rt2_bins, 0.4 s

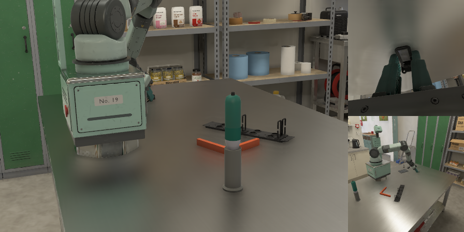R 272 532 18, 46 41 -79, -65 76 2, 21. Camera -203 -1332 449, 29 92 -26, 95 -31 -3

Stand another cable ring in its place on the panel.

0 128 128 128 128 128 128 255
